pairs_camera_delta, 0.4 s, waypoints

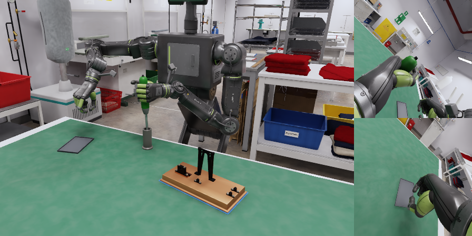R -394 -23 1239, -1 94 35, -45 31 -84, 5, tips 18 33 106, 18 62 108, 6 43 74, -10 40 66, -21 39 59. L -194 -125 1132, -100 -5 -6, -5 -23 97, 0, tips 35 -63 103, 20 -36 70, 5 -35 69, -9 -31 65, -22 -30 63. Base. Camera 562, 1 -93 -36

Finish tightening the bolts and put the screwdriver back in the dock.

R: position x=+0 y=+0 z=+0 grip=-1 thumb thumb_x=+0 thumb_y=+0 thumb_z=+0 index index_x=+0 index_y=+0 index_z=+0 middle middle_x=+0 middle_y=+0 middle_z=+0 ring ring_x=+0 ring_y=+0 ring_z=+0 little little_x=+0 little_y=+0 little_z=+0 | L: position x=-1 y=+11 z=+5 rotation rx=+0.0 ry=+0.2 rz=-0.4 thumb thumb_x=-1 thumb_y=-2 thumb_z=-2 index index_x=+1 index_y=-8 index_z=-13 middle middle_x=+0 middle_y=-12 middle_z=-10 ring ring_x=-1 ring_y=-13 ring_z=-11 little little_x=+0 little_y=-9 little_z=-16 | base forward=+0 left=+0 turn_left=+0.0
